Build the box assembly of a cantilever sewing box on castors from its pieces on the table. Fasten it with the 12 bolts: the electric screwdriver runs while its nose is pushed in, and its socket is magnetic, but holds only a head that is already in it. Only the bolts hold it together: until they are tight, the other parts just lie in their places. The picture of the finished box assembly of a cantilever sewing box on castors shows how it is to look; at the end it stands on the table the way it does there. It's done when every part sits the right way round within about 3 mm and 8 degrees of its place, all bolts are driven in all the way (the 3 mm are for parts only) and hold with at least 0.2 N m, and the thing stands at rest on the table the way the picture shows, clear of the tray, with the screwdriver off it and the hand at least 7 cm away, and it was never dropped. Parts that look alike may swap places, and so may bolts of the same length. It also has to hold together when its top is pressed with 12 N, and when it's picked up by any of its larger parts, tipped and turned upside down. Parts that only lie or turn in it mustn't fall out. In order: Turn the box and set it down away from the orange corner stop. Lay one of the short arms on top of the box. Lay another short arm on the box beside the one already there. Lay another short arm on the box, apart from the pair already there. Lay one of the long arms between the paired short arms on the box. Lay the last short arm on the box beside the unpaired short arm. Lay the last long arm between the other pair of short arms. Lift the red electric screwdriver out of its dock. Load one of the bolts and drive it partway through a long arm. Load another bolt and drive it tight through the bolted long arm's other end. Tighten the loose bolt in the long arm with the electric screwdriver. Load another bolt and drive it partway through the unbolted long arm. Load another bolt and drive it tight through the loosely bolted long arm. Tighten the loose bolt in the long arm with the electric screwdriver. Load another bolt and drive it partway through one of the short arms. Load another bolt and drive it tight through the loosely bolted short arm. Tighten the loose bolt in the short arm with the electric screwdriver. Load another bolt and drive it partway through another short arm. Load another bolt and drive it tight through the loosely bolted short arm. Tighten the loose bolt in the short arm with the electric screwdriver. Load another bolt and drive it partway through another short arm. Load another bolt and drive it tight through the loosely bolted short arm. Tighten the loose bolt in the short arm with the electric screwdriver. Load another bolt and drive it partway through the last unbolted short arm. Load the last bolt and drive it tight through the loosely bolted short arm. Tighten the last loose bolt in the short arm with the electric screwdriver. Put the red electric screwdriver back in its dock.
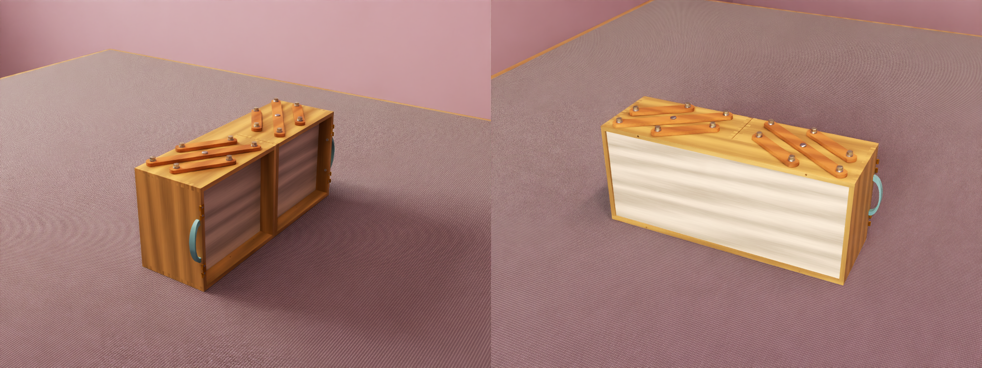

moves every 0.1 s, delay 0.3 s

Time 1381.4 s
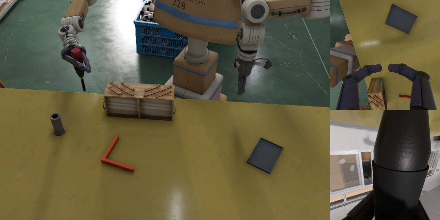C544 R424679483536502407593499536000t500524642i500531657e412663605 L570694476501600500484500401011t500514630i500486631e619616492

Rt515533466i482440479 B500499501
Rt515533466i482440479 B501498502
Rt515533466i482440479 B502496503
Rt515533466i482440479 B503494505
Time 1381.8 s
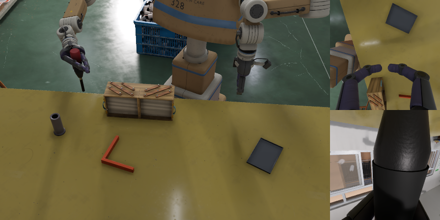C544 R423679482536502407593499536000t500524642i500531657e410663604 L569694476501600500485500401011t500514630i500486631e619616492

Rt515533466i482440479 B504492506
Rt515533466i482440479 B504492506
Rt515533466i482440478 B503493506
Rt515533466i482440478 B503494505
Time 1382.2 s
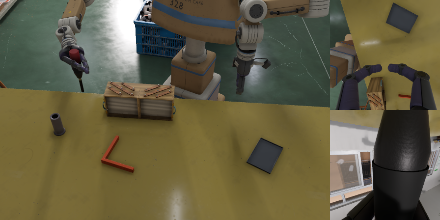C544 R423679481537502407593499537000t500524642i500531657e408663603 L569694476501600500486500401011t500514630i500486631e618616493

Rt515533466i482440478
Rt515533466i482440479
Rt515533466i482440479 B500499501
Rt515533466i482440479 B501498502
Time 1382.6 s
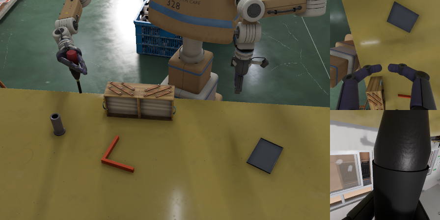C544 R421679480538502408592499538000t500524642i500531657e405663601 L567694477501600500487500401011t500514630i500486631e616616495

Rt515533466i482440479 B501496502
Rt515533466i482440479 B502495503
Rt515533466i482440479 B502494504
Rt515533466i482440479 B502494505
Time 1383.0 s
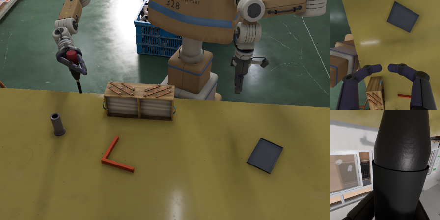C544 R421679479539502408592499539000t500524642i500531657e404663600 L567694477500600500488500401011t500514630i500486631e616616495

Rt515533466i482440479 B503493506
Rt515533466i482440479 B503492506
Rt515533466i482440479 B503491506
Rt515533466i482440478 B504490507
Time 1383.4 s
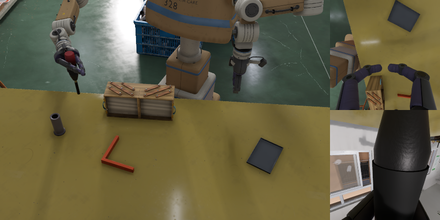C544 R420679478540502408592499540000t500524642i500531657e402663599 L566694478501600500489500401011t500514630i500486631e615616496

Rt515533466i482440478 B504490507
Rt515533466i482440478 B504489507
Rt515533466i482440479 B504489507
Rt515533466i482440479 B504490508
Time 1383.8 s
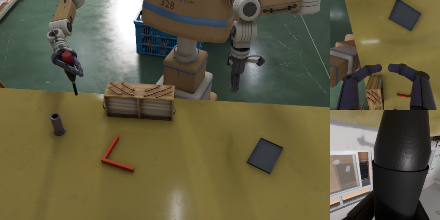C544 R418679476542502409591499542000t500524642i500531657e398663597 L564694479501600500491500400011t500514630i500486631e613616498

Rt515533466i482440479 B503490508
Rt515533466i482440479 B503490507
Rt515533466i482440479 B503491506
Rt515533466i482440479 B503492506
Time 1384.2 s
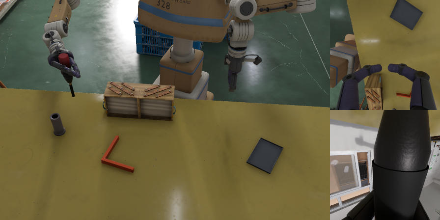C544 R416679474544502410590499544000t500524642i500531657e393663594 L562694480501600500493500400011t500514630i500486631e610616500

Rt515533466i482440479 B503492505
Rt515533466i482440479 B503493505
Rt515533466i482440479 B502495504
Rt515533466i482440478 B501496503
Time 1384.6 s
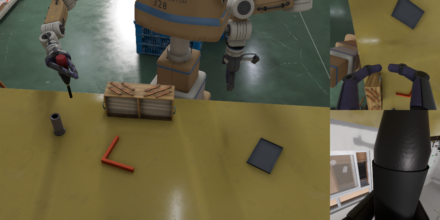C544 R415679473545502411589499545000t500524642i500531657e389663592 L560694481501600500495500400011t500514630i500486631e608616502

Rt515533466i482440478 B501497502
Rt515533466i482440478 B501498502
Rt515533466i482440479
Rt515533466i482440479 B501498501
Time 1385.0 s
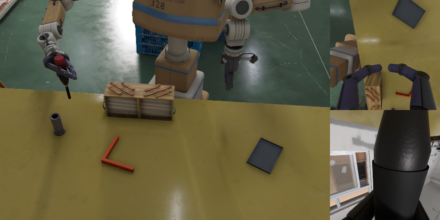C544 R414679472546502411589499546000t500524642i500531657e387663591 L559694482501600500496500400011t500514630i500486631e606616503

Rt515533466i482440479 B501496502
Rt515533466i482440479 B502494504
Rt515533466i482440479 B503492505
Rt515533466i482440479 B503492506
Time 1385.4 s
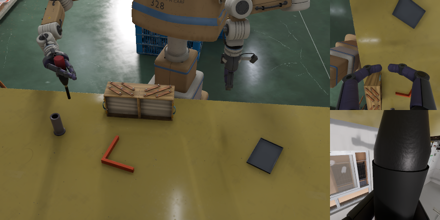C544 R414679471547502412588499547000t500524642i500531657e386663590 L559694482500600500496500400011t500514630i500486631e606616504

Rt515533466i482440479 B503492506
Rt515533466i482440479 B503492506
Rt515533466i482440479 B502494504
Rt515533466i482440478
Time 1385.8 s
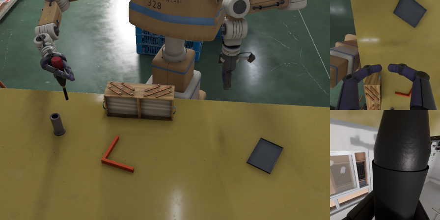C544 R412679470548502412588499548000t500524642i500531657e383663589 L557694483501600500498500400011t500514630i500486631e604616505

Rt515533466i482440478 B500499501
Rt515533466i482440478 B500498501
Rt515533466i482440479 B501497502
Rt515533466i482440479 B501497503
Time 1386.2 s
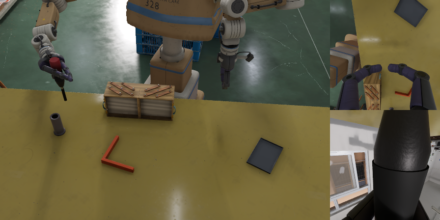C544 R411679469549502413587499549000t500524642i500531657e381663587 L556694483501600500499500400011t500514630i500486631e603616506

Rt515533466i482440479 B501496503
Rt515533466i482440479 B502494504
Rt515533466i482440479 B502493505
Rt515533466i482440479 B502492505
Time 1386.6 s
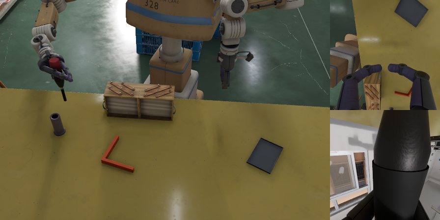C544 R411679468549502413587499549000t500524642i500531657e380663587 L556694484501600500500500400011t500514630i500486631e602616507

Rt515533466i482440479 B502491506
Rt515533466i482440479 B502490507
Rt515533466i482440479 B502490507
Rt515533466i482440479 B503490507
